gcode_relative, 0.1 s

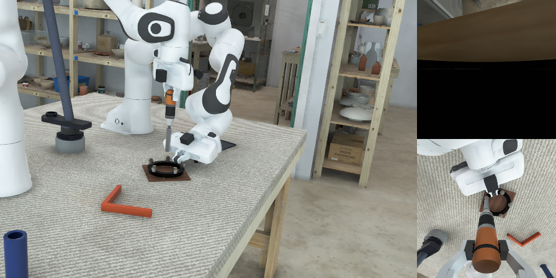R 368 30 247, 0 0 -100, 82 -58 -1, 32. L 404 36 36, -25 -88 -41, 96 -28 0, 0. Camera 952 -1217 528, -32 90 -29, 93 36 9

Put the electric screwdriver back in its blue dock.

T1 G91 G1 X0.0 Y0.0 Z1.1 A0.0 B0.0 C0.0 S1.3
T2 G91 G1 X-0.1 Y0.4 Z1.0
